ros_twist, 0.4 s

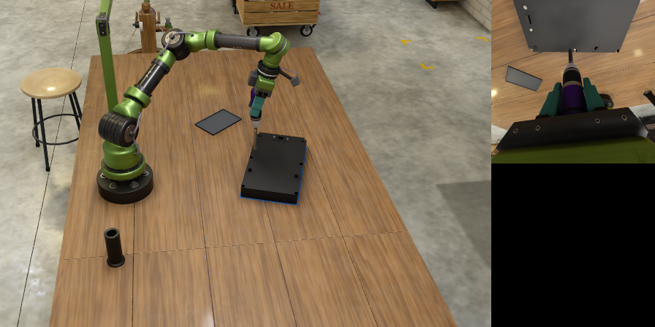R 406 72 977, -26 2 -96, -11 -99 1, 39. Camera 143 -1389 1902, 13 78 -61, 99 -14 3

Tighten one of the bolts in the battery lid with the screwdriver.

twist: {linear: {x: 0.101, y: 0.092, z: 0.010}, angular: {x: 0.01, y: 0.00, z: 1.06}}
gripper: {position: 0.000}
